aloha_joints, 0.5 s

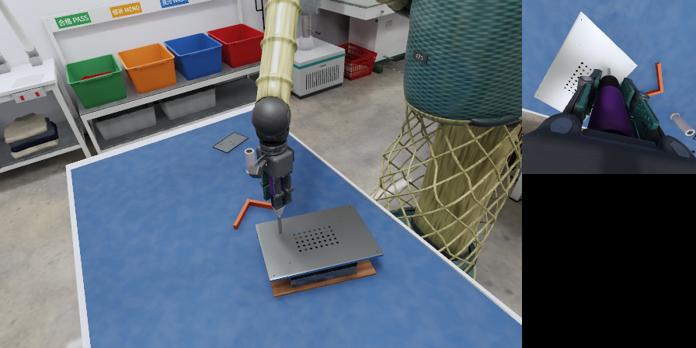R joints 118 -9 39 81 -41 -49 -138, 760 194 242, 0 0 -100, 26 -97 0, 34. Torso joints 764. Base. Camera 971 819 831, -21 -76 -61, -94 33 -9
[2.063, -0.164, 0.675, 1.416, -0.710, -0.849, -2.403, 0.31, 0.764, 0.000, 0.000, 0.000]

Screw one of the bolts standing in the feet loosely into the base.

[2.062, -0.169, 0.676, 1.410, -0.709, -0.853, -2.403, 0.22, 0.764, 0.000, 0.000, 0.000]
